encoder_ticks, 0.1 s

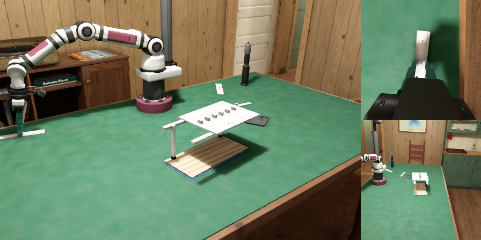R joints 93 68 53 -19 60 -4, -36 -579 21, -3 -14 -99, -97 24 0, 24. Camera 1231 -710 570, -75 52 -41, 57 82 0
3106,2818,2646,1837,2736,1999,24

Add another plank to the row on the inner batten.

3106,2819,2644,1837,2737,1999,1
